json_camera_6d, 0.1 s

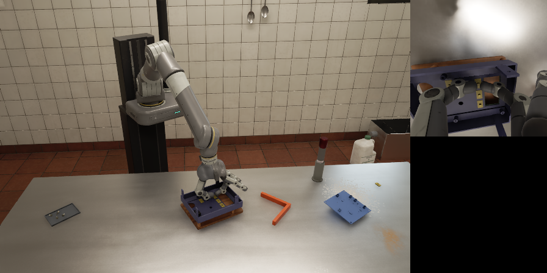R 39 242 1355, 12 86 50, 93 -28 25, 4, tips 0 -15 158, 30 122 159, 0 13 161, -30 122 159. Base. Camera 883, -2 -88 -47
{"arm": {"position": [0.039, 0.242, 1.355], "rotation": [-0.352, -0.431, 0.831, 0.928, -0.278, 0.249], "gripper": 0.004, "thumb": [0.000, -0.015, 0.158], "index": [0.030, 0.122, 0.159], "middle": [0.000, 0.013, 0.161], "ring": [-0.030, 0.122, 0.159]}, "base": [0.000, 0.000, 0.000]}

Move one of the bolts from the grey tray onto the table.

{"arm": {"position": [0.039, 0.241, 1.354], "rotation": [-0.352, -0.431, 0.831, 0.928, -0.277, 0.249], "gripper": 0.009, "thumb": [0.000, -0.018, 0.158], "index": [0.030, 0.124, 0.157], "middle": [0.000, 0.016, 0.161], "ring": [-0.030, 0.124, 0.158]}, "base": [0.000, 0.000, 0.000]}
